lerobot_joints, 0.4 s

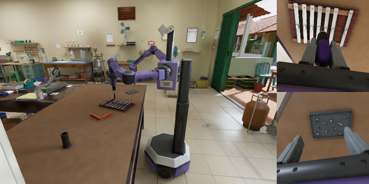R joints 135 28 19 99 -25 -61 70, 504 -259 124, -8 3 -100, 47 88 -1, 94. L joints 86 45 106 93 -45 -130 -9, 538 211 231, 0 0 -100, 97 -23 0, 31. Torso joints 715. Base. Camera -65 1325 581, 29 -90 -33, -95 -30 0
{"right_j1.pos": 134.9, "right_j2.pos": 28.0, "right_j3.pos": 19.2, "right_j4.pos": 99.1, "right_j5.pos": -25.1, "right_j6.pos": -61.3, "right_j7.pos": 70.5, "right_grip.pos": 100, "left_j1.pos": 86.0, "left_j2.pos": 44.9, "left_j3.pos": 106.2, "left_j4.pos": 92.8, "left_j5.pos": -44.9, "left_j6.pos": -130.2, "left_j7.pos": -9.0, "left_grip.pos": 33, "t1.pos": 715.2, "forward.pos": 0.0, "left.pos": 0.0, "turn_left.pos": 0.0}

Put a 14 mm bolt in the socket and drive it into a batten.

{"right_j1.pos": 130.1, "right_j2.pos": 22.7, "right_j3.pos": 18.4, "right_j4.pos": 96.0, "right_j5.pos": -28.2, "right_j6.pos": -52.4, "right_j7.pos": 74.9, "right_grip.pos": 100, "left_j1.pos": 86.1, "left_j2.pos": 44.9, "left_j3.pos": 106.2, "left_j4.pos": 92.9, "left_j5.pos": -44.7, "left_j6.pos": -130.3, "left_j7.pos": -8.8, "left_grip.pos": 0, "t1.pos": 715.3, "forward.pos": 0.0, "left.pos": 0.0, "turn_left.pos": 0.0}
